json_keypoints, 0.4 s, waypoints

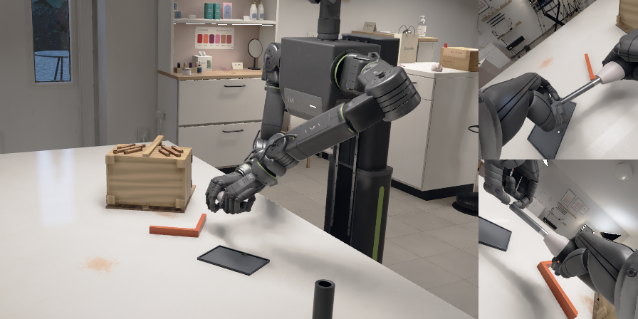R 450 95 68, 49 10 -86, 87 4 50, 0, tips 13 38 102, 17 47 104, 4 28 97, -11 39 103, -24 41 92. L 454 219 95, -4 -22 -98, -99 16 1, 3, tips 14 -27 90, 15 -51 92, 5 -36 62, -8 -34 55, -18 -32 50. Base. Camera 1152 1484 622, -47 -84 -26, -88 48 4
{"right": {"points": [391.2, 82.7, 171.5, 441.8, 94.4, 62.8, 459.1, 95.3, 72.8], "thumb": [13.1, 38.2, 102.3], "index": [16.6, 46.6, 104.1], "middle": [4.4, 28.0, 97.3], "ring": [-10.5, 39.1, 102.6], "little": [-24.3, 41.2, 91.7]}, "left": {"points": [459.2, 244.8, 212.1, 442.8, 220.7, 95.1, 465.9, 217.0, 95.0], "thumb": [14.5, -27.5, 90.1], "index": [15.1, -50.7, 91.7], "middle": [5.3, -36.2, 62.0], "ring": [-8.1, -33.7, 55.3], "little": [-17.6, -32.4, 50.2]}, "base": [0.0, 0.0, 0.000]}

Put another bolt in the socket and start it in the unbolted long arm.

{"right": {"points": [389.5, 73.2, 173.1, 439.9, 84.9, 64.3, 457.2, 85.8, 74.3], "thumb": [11.2, 49.8, 97.9], "index": [16.5, 37.7, 100.8], "middle": [4.7, 26.5, 95.8], "little": [-22.3, 39.2, 90.7]}, "left": {"points": [458.1, 258.2, 212.3, 443.1, 237.8, 94.4, 466.2, 235.3, 94.2], "thumb": [14.2, -27.6, 90.1], "index": [14.7, -50.4, 91.6], "middle": [5.2, -36.3, 61.5], "little": [-17.4, -32.4, 50.3]}, "base": [0.0, -0.2, 0.000]}
